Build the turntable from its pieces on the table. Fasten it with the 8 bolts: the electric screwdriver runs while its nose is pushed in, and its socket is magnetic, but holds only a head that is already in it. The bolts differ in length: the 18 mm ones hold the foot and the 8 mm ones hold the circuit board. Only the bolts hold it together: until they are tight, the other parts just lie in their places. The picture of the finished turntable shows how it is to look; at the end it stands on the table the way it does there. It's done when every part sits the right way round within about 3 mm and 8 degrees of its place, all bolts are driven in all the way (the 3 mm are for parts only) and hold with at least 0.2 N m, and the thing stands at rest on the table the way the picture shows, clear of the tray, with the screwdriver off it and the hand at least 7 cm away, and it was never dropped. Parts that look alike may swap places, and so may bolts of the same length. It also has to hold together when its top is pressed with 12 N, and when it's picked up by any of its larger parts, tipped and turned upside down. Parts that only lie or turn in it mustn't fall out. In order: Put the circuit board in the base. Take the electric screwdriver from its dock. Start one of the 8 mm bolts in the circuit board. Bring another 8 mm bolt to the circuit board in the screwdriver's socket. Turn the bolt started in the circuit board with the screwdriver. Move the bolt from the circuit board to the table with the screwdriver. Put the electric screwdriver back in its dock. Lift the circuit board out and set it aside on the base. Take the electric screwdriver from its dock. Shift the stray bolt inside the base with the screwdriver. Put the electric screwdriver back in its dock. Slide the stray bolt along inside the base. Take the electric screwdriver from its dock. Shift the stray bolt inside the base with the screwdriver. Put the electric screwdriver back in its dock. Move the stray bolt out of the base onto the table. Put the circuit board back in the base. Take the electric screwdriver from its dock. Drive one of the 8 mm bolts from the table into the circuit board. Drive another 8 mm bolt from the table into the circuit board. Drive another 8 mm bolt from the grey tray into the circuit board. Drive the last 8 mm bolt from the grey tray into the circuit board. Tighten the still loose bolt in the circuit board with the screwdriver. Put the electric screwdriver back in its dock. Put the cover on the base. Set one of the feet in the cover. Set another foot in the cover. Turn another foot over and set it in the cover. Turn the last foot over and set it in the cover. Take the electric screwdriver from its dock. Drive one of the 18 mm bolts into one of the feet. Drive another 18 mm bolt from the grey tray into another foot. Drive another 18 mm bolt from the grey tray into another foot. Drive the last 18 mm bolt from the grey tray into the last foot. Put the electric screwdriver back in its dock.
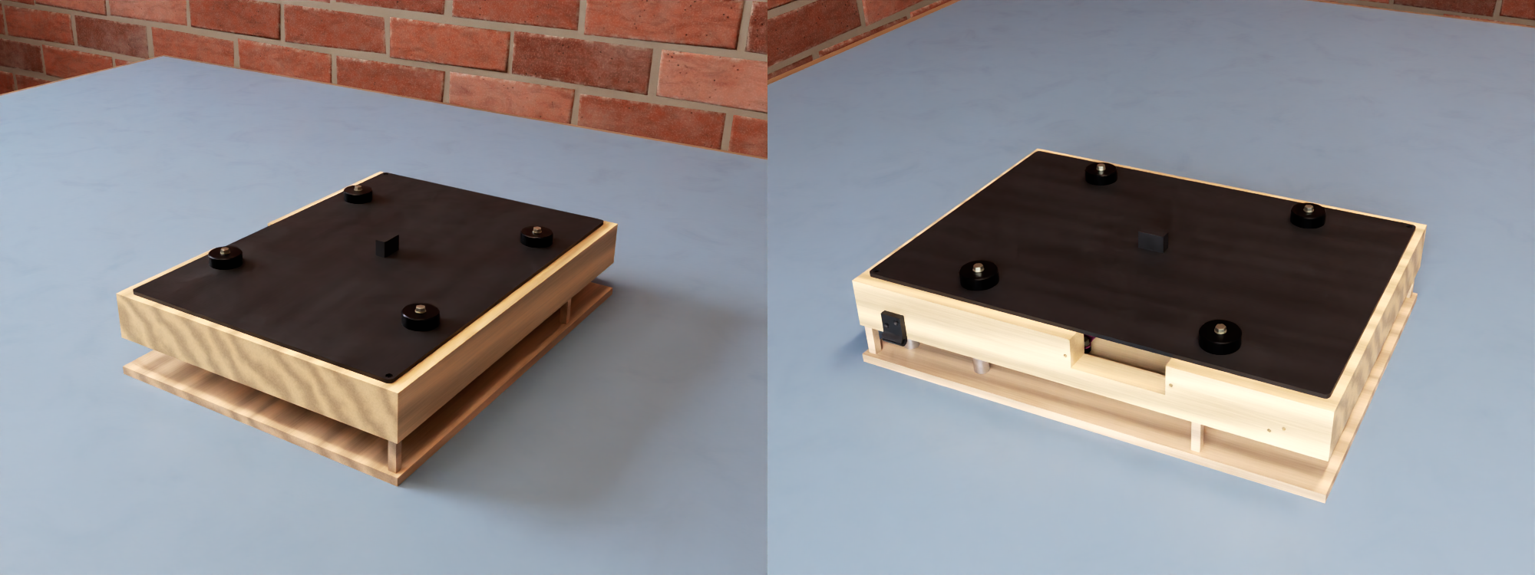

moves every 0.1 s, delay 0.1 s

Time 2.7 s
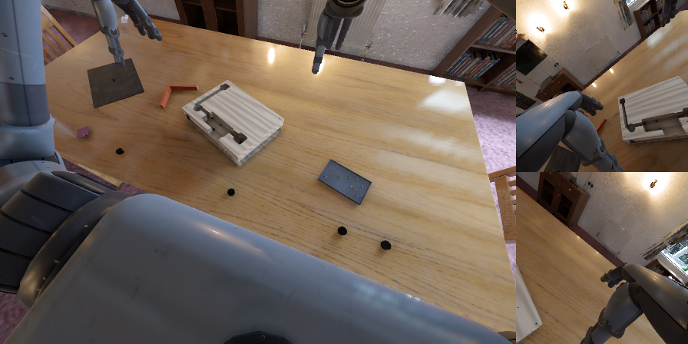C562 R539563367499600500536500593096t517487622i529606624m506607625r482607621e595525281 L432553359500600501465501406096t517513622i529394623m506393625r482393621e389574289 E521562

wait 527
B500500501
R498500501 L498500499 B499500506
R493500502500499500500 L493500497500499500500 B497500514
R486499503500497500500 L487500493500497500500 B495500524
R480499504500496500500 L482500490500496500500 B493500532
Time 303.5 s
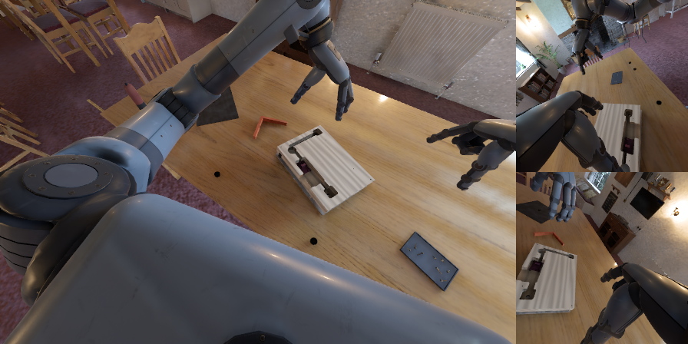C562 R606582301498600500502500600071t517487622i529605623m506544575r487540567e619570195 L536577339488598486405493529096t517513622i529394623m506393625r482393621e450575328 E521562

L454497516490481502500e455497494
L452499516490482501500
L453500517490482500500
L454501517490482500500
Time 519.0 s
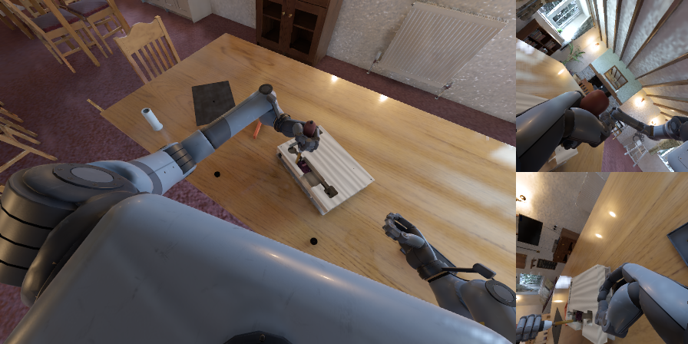C562 R594631280426498567554557562000t518539607i524550609m506543572r487541564e589574159 L538604322508497400400503492000t538441605i524463571m506464570r488468565e444600309 E521562

Li500493485m501490488r500489487
Li500493485m501490488r500489487
Li500493485m501490488r500489487
Li500493485m501490488r500489487
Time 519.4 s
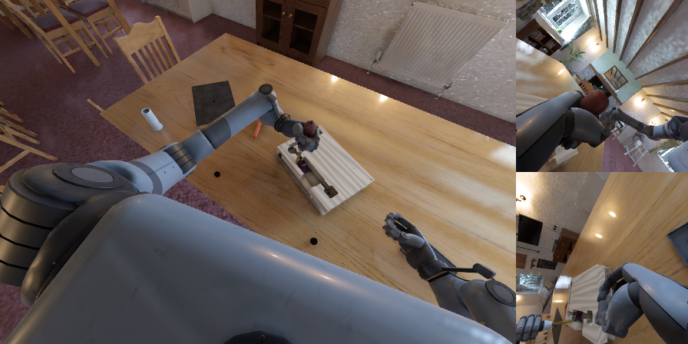C562 R594631280426498567554557562000t518539607i524550609m506543572r487541564e589574159 L538604322508497400400503492000t538441605i524463571m506464570r488468565e444600309 E521562

Li500493485m501490487r500489487
Li500493485m501490487r500489487
Li500493485m501490488r500489487
Li500493485m501490488r500489487
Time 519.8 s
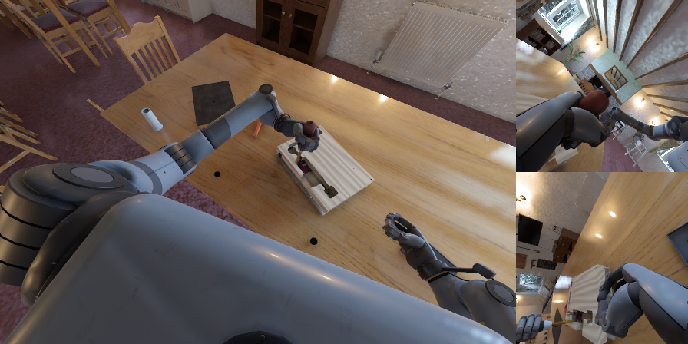C562 R594631280426498567554557562000t518539607i524550609m506543572r487541564e589574159 L538604322508497400400503492000t538441605i524463571m506465570r488468565e444600309 E521562

Li500493485m501490488r500489487
Li500493485m501490488r500489487
Li500493485m501490488r500489487
Li500493485m501490488r500489487
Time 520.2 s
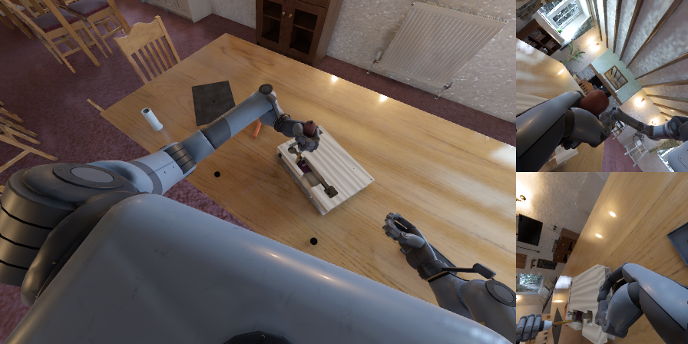C562 R594631280426498567554557562000t518539607i524550609m506543572r487541564e589574159 L538604322508497400400503492000t538441605i524463571m506465570r488468565e444600309 E521562

Li500493485m501490488r500489487
Li500493485m501490488r500489487
Li500493485m501490488r500489487
Li500493485m501490488r500489487
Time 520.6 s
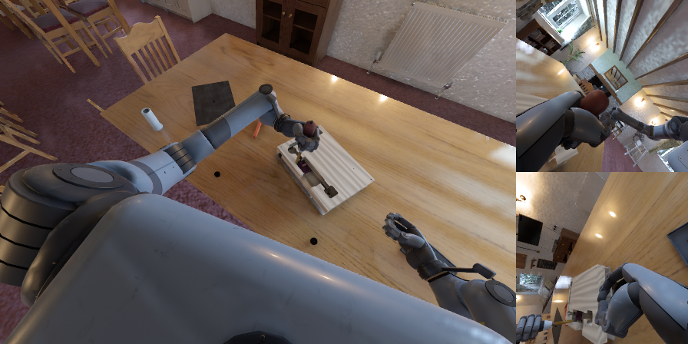C562 R594631280426498567554557562000t518539607i524550609m506543572r487541564e589574159 L538604322508497400400503492000t538441605i524463571m506465570r488468565e444600309 E521562

Li500493485m501490488r500489487
Li500493485m501490488r500489487
Li500493485m501490488r500489487
Li500493485m501490488r500489487
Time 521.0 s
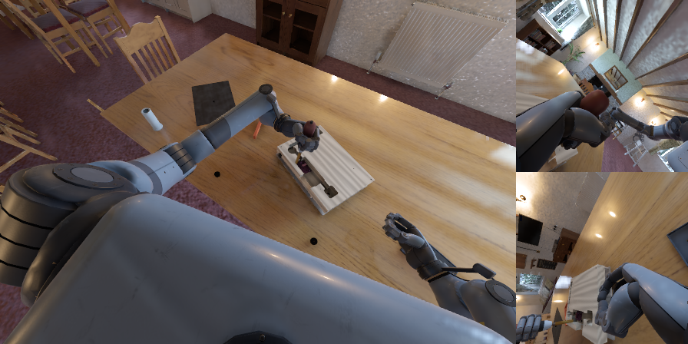C562 R594631280426498567554557562000t518539607i524550609m506543572r487541564e589574159 L538604322508497400400503492000t538441605i524463571m506465570r488468565e444600309 E521562

Li500493485m501490488r500489487
Li500493485m501490488r500489487
Li500493485m501490488r500489487
Li500493485m501490488r500489487
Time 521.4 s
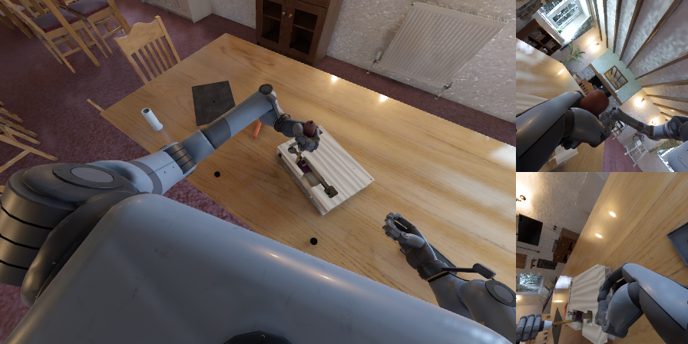C562 R594631280426498567554557562000t518539607i524550609m506543572r487541564e589574159 L538604322508497400400503492000t538441605i524463571m506465570r488468565e444600309 E521562

Li500493485m501490488r500489487
Li500493485m501490488r500489487
Li500493485m501490488r500489487
Li500493485m501490488r500489487
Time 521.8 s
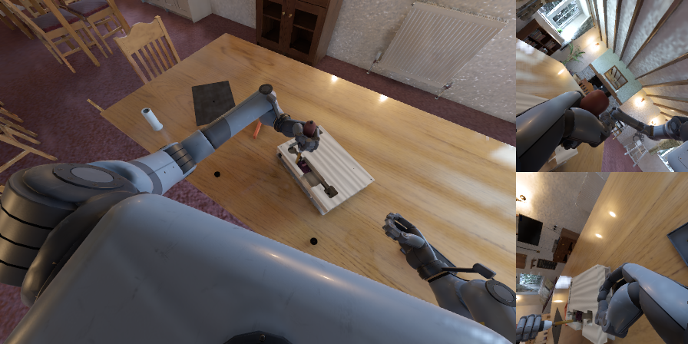C562 R594631280426498567554557562000t518539607i524550609m506543572r487541564e589574159 L538604322508497400400503492000t538441605i524463571m506465570r488468565e444600309 E521562

Li500493485m501490488r500489487
Li500493485m501490488r500489487
Li500493485m501490488r500489487
Li500493485m501490488r500489487
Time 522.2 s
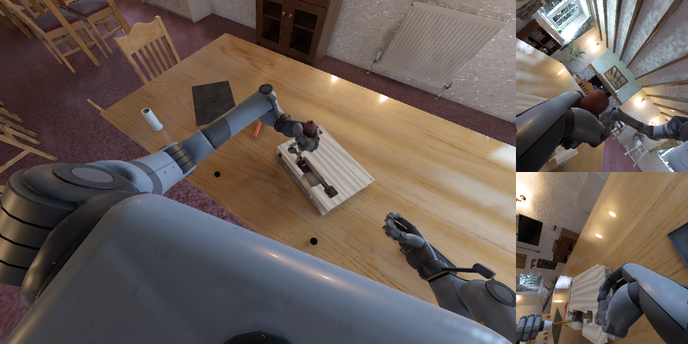C562 R594631280426498567554557562000t518539607i524550609m506543572r487541564e589574159 L538604322508497400400503492000t538441605i524463571m506465570r488468565e444600309 E521562

Li500493485m501490488r500489487
Li500493485m501490488r500489487
Li500493485m501490488r500489487
Li500493485m501490488r500489487
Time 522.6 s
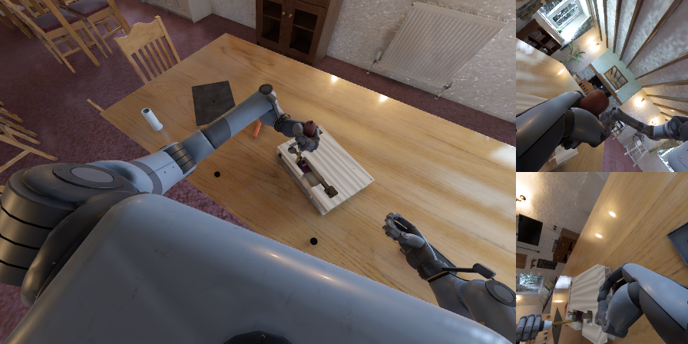C562 R594631280426498567554557562000t518539607i524550609m506543572r487541564e589574159 L538604322508497400400503492000t538441605i524463571m506465570r488468565e444600309 E521562

Li500493485m501490488r500489487
Li500493485m501490488r500489487
Li500493485m501490488r500489487
Li500493485m501490488r500489487
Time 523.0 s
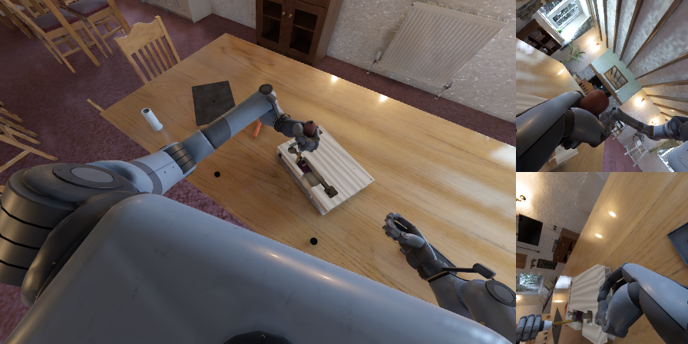C562 R594631280426498567554557562000t518539607i524550609m506543572r487541564e589574159 L538604322508497400400503492000t538441605i524463571m506465570r488468565e444600309 E521562

Li500493485m501490488r500489487
Li500493485m501490488r500489487
Li500493485m501490488r500489487
Li500493485m501490488r500489487
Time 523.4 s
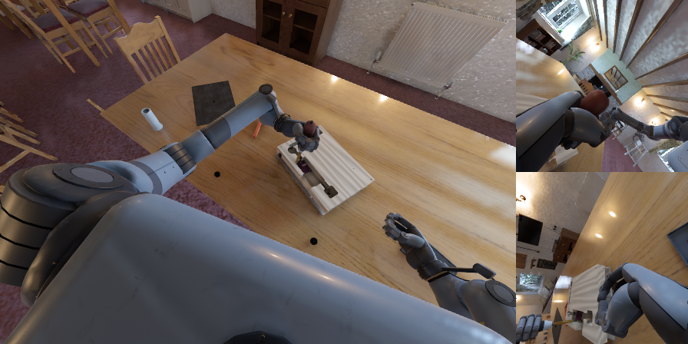C562 R594631280426498567554557562000t518539607i524550609m506543572r487541564e589574159 L538604322508497400400503492000t538441605i524463571m506465570r488468565e444600309 E521562

Li500493485m501490488r500489487
Li500493485m501490488r500489487
Li500493485m501490488r500489487
Li500493485m501490488r500489487
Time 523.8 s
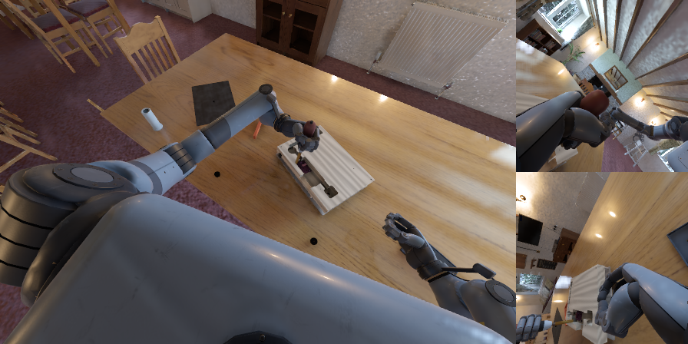C562 R594631280426498567554557562000t518539607i524550609m506543572r487541564e589574159 L538604322508497400400503492000t538441605i524463571m506465570r488468565e444600309 E521562

Li500493485m501490488r500489487
Li500493485m501490488r500489487
Li500493485m501490488r500489487
Li500493485m501490488r500489487
